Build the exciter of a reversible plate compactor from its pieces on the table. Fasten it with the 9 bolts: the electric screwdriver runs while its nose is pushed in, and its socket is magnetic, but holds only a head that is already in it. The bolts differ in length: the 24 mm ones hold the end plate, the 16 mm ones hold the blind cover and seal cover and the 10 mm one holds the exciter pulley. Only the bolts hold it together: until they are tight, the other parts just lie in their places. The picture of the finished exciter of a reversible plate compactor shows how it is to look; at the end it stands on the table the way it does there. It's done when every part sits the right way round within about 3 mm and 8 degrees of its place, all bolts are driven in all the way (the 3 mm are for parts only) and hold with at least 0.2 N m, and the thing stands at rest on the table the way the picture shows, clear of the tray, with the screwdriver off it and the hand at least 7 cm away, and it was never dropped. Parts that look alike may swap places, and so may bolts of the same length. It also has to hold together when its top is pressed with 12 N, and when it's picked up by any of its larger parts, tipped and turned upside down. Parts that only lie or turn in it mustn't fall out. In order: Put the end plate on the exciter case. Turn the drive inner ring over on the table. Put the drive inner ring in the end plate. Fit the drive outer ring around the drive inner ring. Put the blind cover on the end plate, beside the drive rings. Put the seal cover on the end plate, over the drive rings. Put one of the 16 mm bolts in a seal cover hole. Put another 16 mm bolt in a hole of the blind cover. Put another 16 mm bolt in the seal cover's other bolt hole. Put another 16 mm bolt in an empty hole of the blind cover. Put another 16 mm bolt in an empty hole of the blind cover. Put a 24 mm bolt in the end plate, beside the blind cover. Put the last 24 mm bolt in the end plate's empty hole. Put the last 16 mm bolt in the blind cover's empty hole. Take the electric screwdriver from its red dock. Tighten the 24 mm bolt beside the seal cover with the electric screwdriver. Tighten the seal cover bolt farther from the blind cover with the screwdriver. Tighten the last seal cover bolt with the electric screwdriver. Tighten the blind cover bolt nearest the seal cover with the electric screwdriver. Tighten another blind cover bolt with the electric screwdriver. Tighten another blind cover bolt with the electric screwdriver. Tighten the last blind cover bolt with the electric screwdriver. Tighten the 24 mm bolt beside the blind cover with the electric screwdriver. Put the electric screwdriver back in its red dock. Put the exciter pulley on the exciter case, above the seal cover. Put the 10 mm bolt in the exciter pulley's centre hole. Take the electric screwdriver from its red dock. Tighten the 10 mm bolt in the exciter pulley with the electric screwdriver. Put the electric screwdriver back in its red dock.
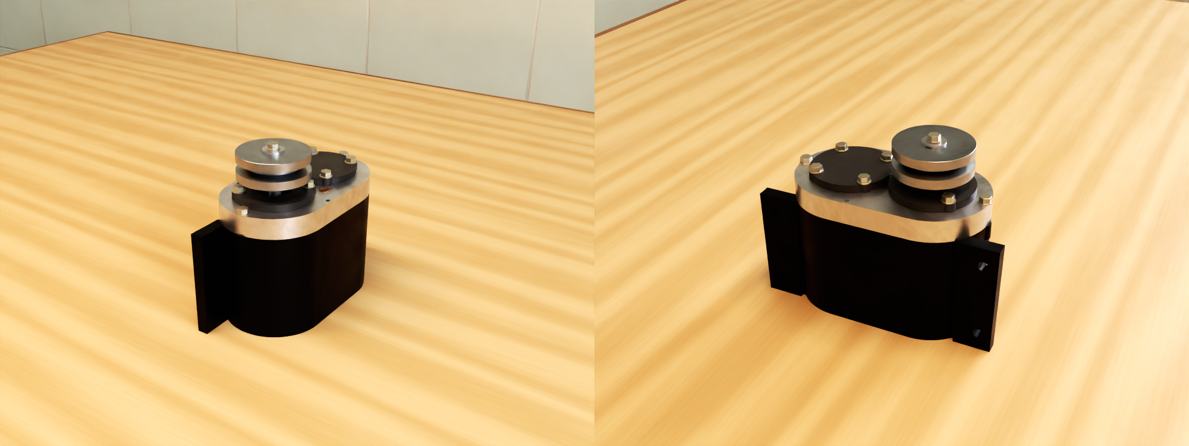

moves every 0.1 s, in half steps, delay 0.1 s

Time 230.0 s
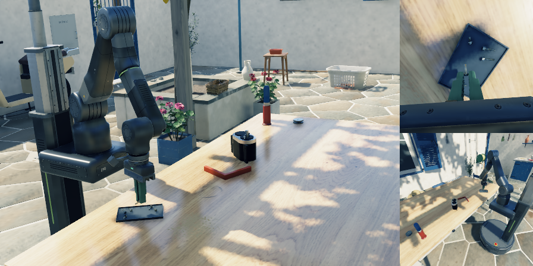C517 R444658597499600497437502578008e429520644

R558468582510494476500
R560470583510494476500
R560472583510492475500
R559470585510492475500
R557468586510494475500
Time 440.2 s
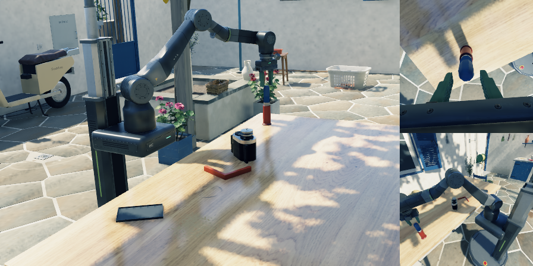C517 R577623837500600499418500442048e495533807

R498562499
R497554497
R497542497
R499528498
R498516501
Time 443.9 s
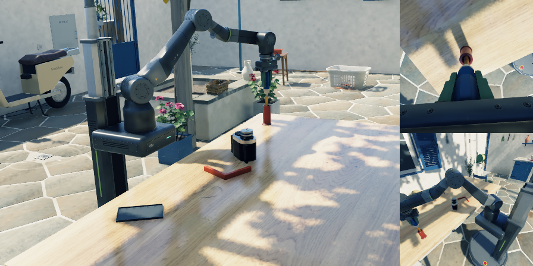C517 R577615837500600500419500442030e493529806

R486430464
R482450441
R476468420500502500500
R470478407
R469482401500502500500
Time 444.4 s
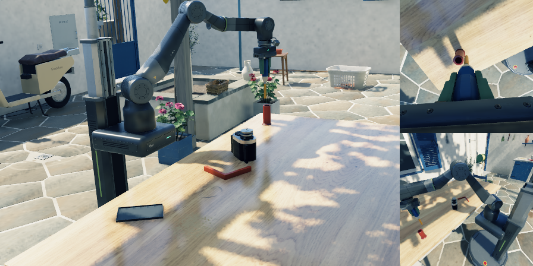C517 R574601825500600500418500442030e487521798

R469480401
R468482399
R469482396
R469484396500502500500
R469486401
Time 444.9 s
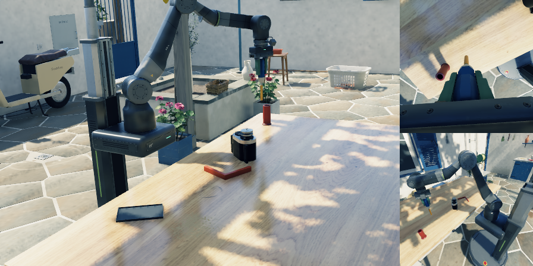C517 R565597795500600500418500443030e476508781

R467488403498502501500
R469488403
R470488400
R472490398500502500500
R469494396
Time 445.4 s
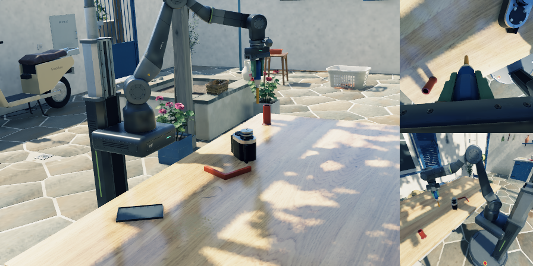C517 R558595771500600500417500444030e470504772

R469494396
R468494399
R467496401500502500500
R469498401
R469500401
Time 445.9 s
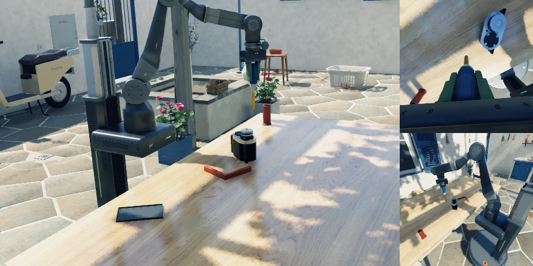C517 R550594744500600501416500445030e466501762

R470500400498502501500
R471498402
R475500416
R479506431
R486520456
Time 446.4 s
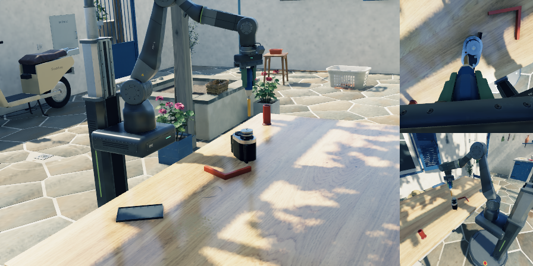C517 R542595718500600500416500446030e464501754

R492534477
R496536493
R498528499
R496516501
hold
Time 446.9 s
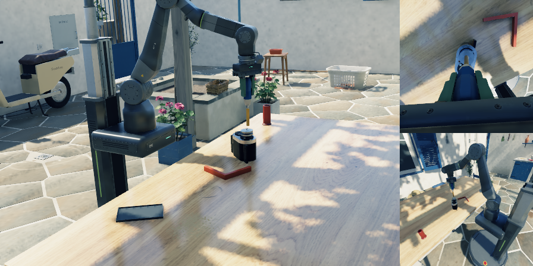C517 R541603711500600500416500446030e468503750

hold
hold
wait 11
R497498503
R494498508
R492498510
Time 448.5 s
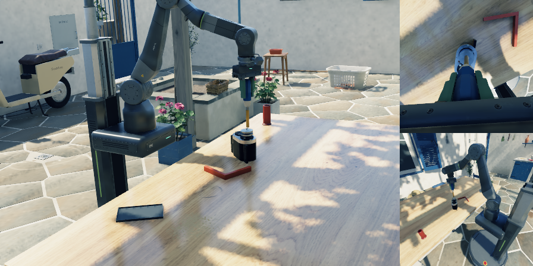C517 R540604712500600500416500446030e468503750

R494500508
R495500505
R497500503
R498500501
R498500501
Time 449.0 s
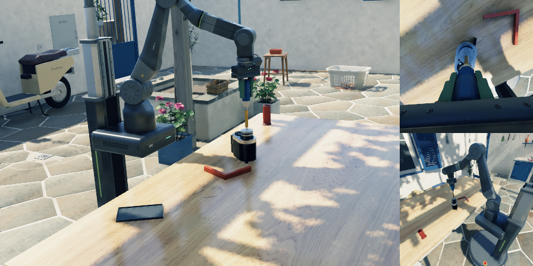C517 R540605713500600500416500446030e467503751

R498500501
R498500501
R498502501
hold
R498500501
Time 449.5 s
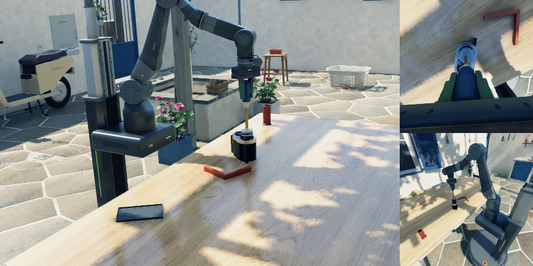C517 R540605713500600500416500446030e467503751

hold
R498500499
hold
hold
R496502499
hold
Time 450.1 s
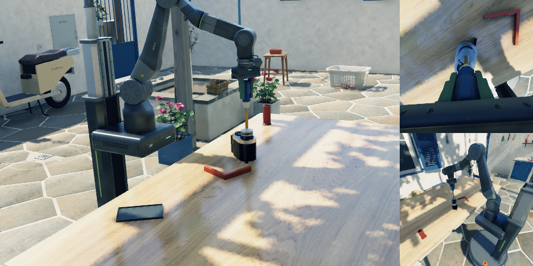C517 R540606713500600500416500446030e467503751

hold
R498502501
hold
hold
hold
hold
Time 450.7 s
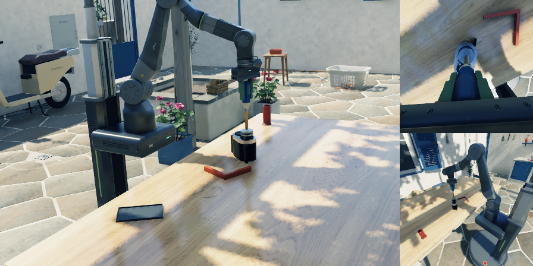C517 R539606713500600500416500446030e467503751

hold
R498502501
R498508501
R498512501
R498512501
hold
R498508501
R498510501
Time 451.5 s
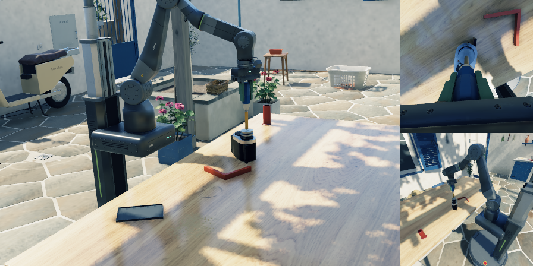C517 R539607713500600500416500446030e468503751

hold
R498510501
hold
R498512501
hold
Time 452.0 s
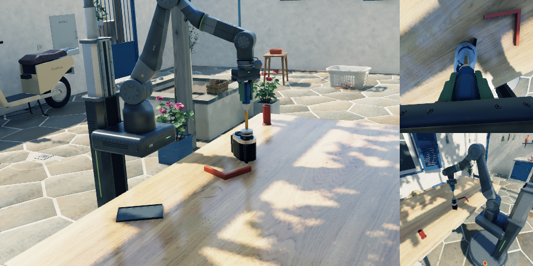C517 R539608713500600500416500446030e468504751

hold
hold
hold
hold
hold
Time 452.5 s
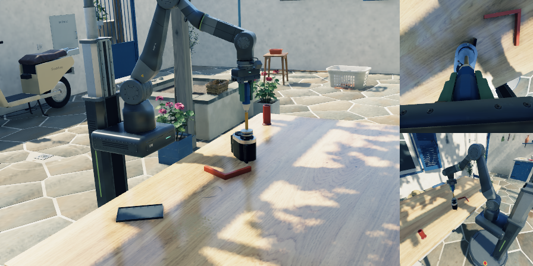C517 R539608713500600500416500446030e469504751

R498512501
hold
hold
hold
hold
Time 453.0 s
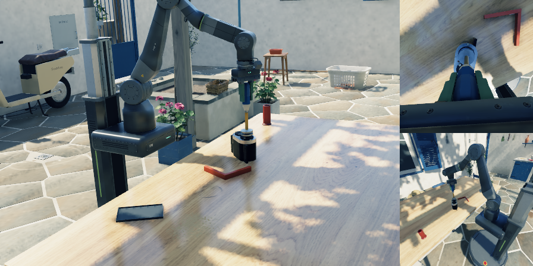C517 R539608713500600500416500446030e469504751

hold
R498512501
hold
hold
hold
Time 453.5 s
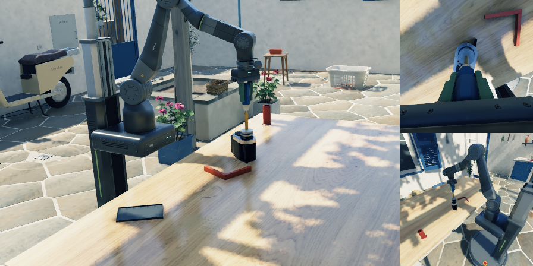C517 R539608713500600500416500446030e469504751

R498510501
hold
hold
hold
hold
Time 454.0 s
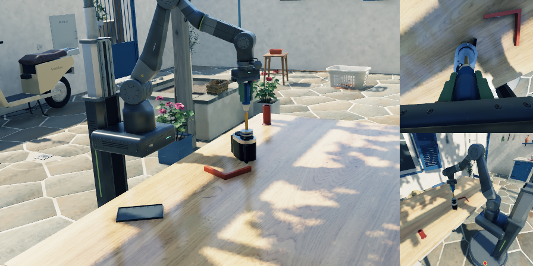C517 R539608713500600500416500446030e469504751

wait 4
R498504501
R498488501
R499472502
R497460505
R499452513
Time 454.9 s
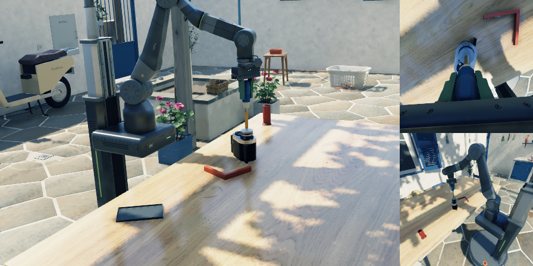C517 R540605713500600500416500446030e467503751

R503454524
R510464543
R519476563
R526486580
R527490590
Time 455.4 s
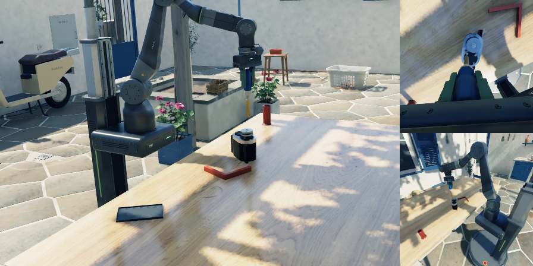C517 R544596727500600500416499446030e464501757

R526492594500498500500
R525496597
R527498596
R529496598502498499500
R531496597
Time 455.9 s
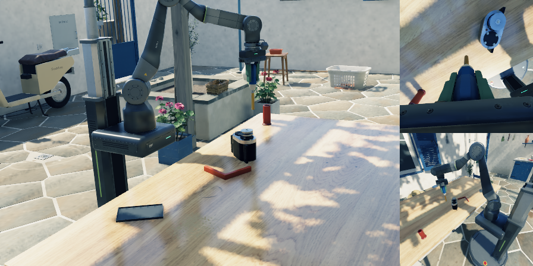C517 R551595750499600499416499446030e466502764

R528498596
R525500597
R525500597499498498500
R527500596
R527502596502498499500
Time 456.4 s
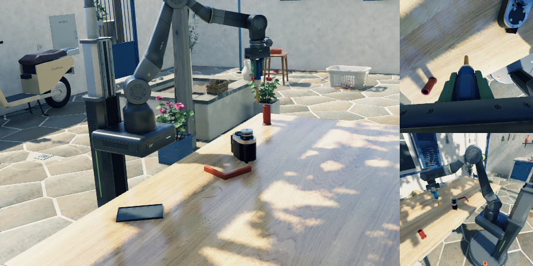C517 R559595777500600499417499444030e471505774

R524506595
R524508595
R524508595
R524510593499498498500
R524510593
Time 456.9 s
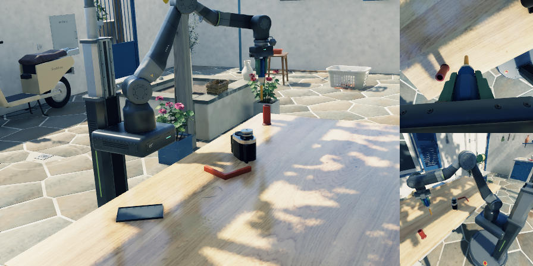C517 R567598803500600500417499444030e479511785

R526508594502498499500
R526508594
R524508593
R521516583
R518528566500498500500
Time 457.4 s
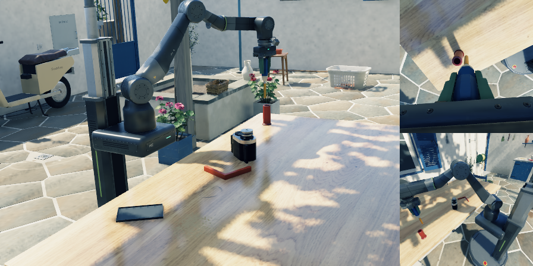C517 R574601829500600500418500443030e488521799

R514550542
R508572521
R502584508
R497588503
R496582501
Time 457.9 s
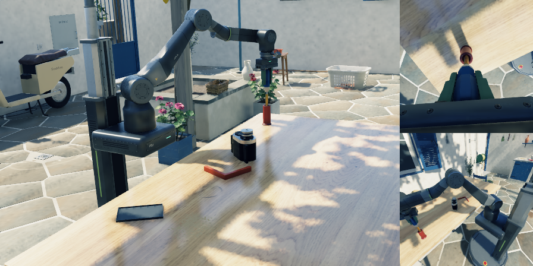C517 R577622837499600500418499442030e495533807

R496570499
R498550499
R498534499
R498520501
R496514499
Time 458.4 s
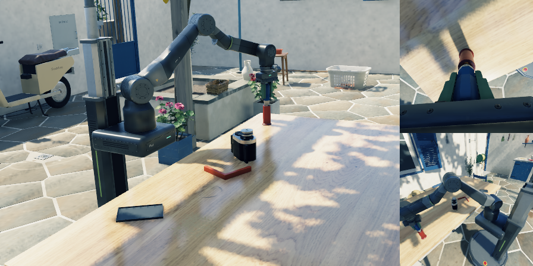C517 R577635837499600500418499442030e498537809

R498510499
R498506499
R498504501501500498518
hold
R498504501500500500500
